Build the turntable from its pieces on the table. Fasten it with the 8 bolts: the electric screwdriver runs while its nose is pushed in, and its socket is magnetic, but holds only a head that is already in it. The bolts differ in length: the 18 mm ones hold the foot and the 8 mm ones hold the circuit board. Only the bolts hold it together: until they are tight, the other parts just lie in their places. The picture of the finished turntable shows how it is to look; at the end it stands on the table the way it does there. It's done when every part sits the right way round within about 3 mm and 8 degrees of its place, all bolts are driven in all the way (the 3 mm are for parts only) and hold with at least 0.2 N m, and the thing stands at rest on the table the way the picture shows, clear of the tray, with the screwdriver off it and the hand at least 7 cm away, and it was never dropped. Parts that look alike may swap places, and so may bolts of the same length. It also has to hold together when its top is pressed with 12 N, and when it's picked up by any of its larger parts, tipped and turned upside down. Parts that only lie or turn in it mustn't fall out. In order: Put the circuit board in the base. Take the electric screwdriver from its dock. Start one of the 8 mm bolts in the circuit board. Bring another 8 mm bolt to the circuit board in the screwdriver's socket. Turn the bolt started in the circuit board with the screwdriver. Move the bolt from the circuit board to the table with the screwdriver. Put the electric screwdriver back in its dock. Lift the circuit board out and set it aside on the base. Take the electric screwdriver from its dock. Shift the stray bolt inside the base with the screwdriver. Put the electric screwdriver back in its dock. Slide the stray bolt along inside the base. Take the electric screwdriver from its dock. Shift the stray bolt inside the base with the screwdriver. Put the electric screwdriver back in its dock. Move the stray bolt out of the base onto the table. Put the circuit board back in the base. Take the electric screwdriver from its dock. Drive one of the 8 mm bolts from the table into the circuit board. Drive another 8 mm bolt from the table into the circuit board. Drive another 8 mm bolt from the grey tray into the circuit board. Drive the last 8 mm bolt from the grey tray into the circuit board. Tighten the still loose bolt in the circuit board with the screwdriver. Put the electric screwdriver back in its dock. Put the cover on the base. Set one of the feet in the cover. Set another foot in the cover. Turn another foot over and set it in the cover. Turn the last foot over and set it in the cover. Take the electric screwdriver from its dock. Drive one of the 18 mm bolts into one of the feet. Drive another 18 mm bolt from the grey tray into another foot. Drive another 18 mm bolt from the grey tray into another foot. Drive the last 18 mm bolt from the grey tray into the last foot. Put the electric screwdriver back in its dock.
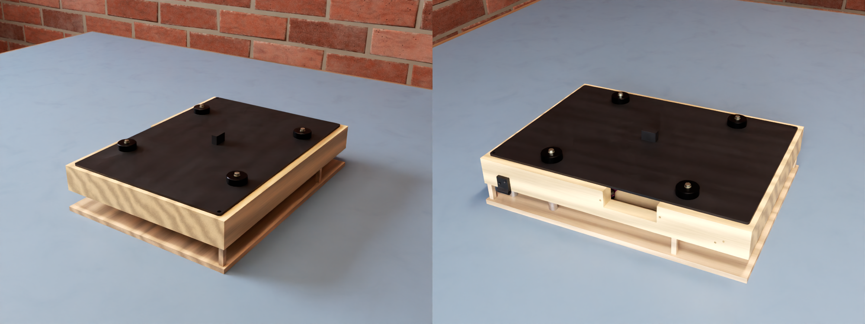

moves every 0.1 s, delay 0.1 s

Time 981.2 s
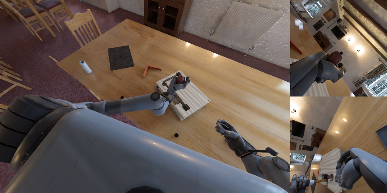C562 R594631281426498567554557562000t518539607i524550609m506543572r487541564e588575159 L558606330597496524524504403000t538441605i524463570m506464569r488468563e430613285 E521562

L499501506500481500500i498493486m503488492r502489490
L499501505501484499500i498493486m503488492r502489490
Li498493486m503489491r502489489
L500501501500498500500i498493486m503489491r502489489
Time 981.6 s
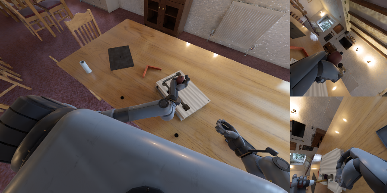C562 R594631281426498567554557562000t518539607i524550609m506543572r487541564e588575159 L557606332590496544545505411000t538441605i524463570m506464569r488467563e438617278 E521562

Li498493486m503489491r502489490
Li498493487m503489491r502489489
Li498493487m503489491r502489489
Li498493486m503489491r502489489
Li498493486m503488492r502489490
Li498493487m503488492r502489490
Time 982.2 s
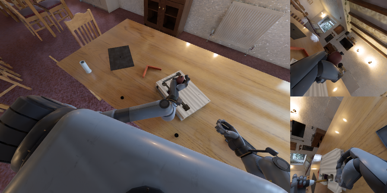C562 R594631281426498567554557562000t518539607i524550609m506543572r487541564e588575159 L557606332589496545545505411000t538441605i524463570m506464569r488467563e439617277 E521562

Li498493487m503489491r502489490
Li498493486m503489491r502489489
L500500500i498493486m503489491r502489489
L500499500i498493486m503489491r502489489
L500497500i498493487m503489491r502489489
L500494499500501499500i498493487m503489491r502489489
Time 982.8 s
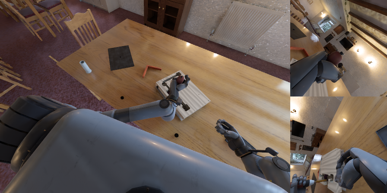C562 R594631281426498567554557562000t518539607i524550609m506543572r487541564e588575159 L557606332589496545545505411000t538441605i524463570m506464569r488467563e439617277 E521562

L500492498500505499500i498493487m503488492r502489489
L501492496500509500500i498493486m503488492r502489490
L501495495500513501500i498493486m503488492r502489489
L501496494500516501500i498493486m503489491r502489489
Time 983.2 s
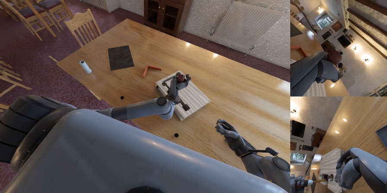C562 R594631281426498567554557562000t518539607i524550609m506543572r487541564e588575159 L558604330594495533533504406000t538441605i524463570m506464569r488467563e434615281 E521562

L501497493500518500500i498493487m503489491r502489489
L501498493500518500500i498493487m503489491r502489489
L500498493500519501500i498493487m503489491r502489489
L499499493500519501500i498493487m503489491r502489489
